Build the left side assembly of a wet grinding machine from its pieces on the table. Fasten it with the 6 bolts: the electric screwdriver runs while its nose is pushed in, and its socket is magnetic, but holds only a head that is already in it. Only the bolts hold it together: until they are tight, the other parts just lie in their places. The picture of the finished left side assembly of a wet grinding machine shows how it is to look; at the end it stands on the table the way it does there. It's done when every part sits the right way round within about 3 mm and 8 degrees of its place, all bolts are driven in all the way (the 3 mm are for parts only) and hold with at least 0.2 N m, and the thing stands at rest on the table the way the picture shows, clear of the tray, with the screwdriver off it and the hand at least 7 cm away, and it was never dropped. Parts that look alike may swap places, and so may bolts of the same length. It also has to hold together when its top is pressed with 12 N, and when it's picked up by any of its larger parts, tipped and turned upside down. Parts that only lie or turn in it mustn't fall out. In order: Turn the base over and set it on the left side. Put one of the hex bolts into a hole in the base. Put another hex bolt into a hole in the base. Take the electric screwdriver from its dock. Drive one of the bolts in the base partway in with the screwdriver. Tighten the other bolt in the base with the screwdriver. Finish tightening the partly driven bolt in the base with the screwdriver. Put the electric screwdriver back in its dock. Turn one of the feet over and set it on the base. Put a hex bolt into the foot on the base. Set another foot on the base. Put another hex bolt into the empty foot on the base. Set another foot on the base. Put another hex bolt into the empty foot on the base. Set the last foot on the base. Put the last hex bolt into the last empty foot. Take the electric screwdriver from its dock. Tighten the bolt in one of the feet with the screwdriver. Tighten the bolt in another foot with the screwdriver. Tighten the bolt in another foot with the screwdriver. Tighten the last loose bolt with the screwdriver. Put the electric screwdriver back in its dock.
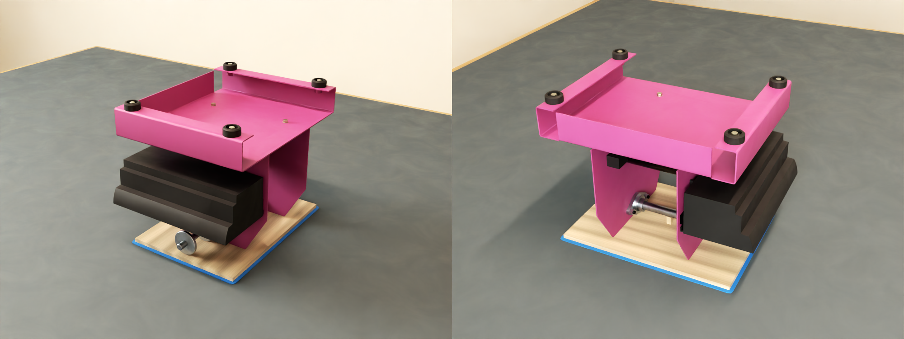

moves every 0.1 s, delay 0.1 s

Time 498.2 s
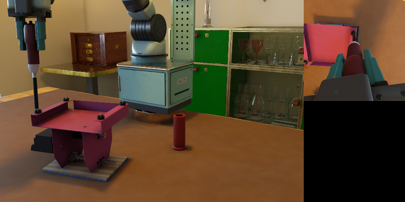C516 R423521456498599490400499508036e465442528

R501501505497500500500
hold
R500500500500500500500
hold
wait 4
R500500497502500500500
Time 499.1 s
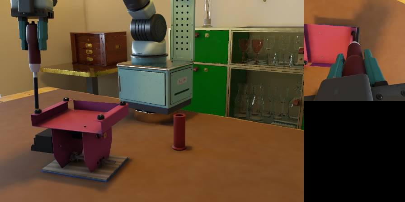C516 R423521457497599486400499509036e466439532

R499499492505500499500
R498499488508500498500
R498500487508500499500
R498500490507500499500
hold
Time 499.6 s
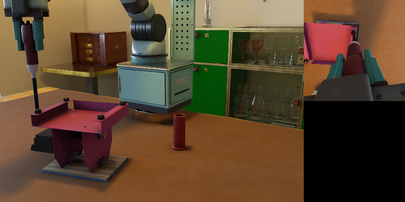C516 R423521452500600498400500508036e464446524

hold
hold
R500500499
hold
hold
hold
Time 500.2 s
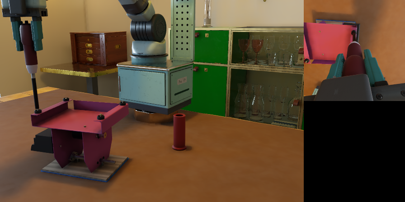C516 R423521452500600500400500508036e463449521

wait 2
R499500500
R498500500
hold
R501499499
R502500498
R501500500
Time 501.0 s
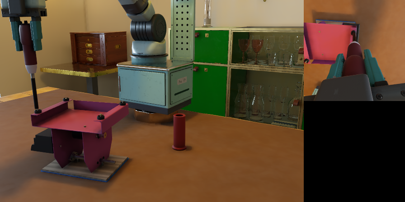C516 R422521452500600500400500508036e463449521

R499500502
R499500500
hold
R501500500
R502500501
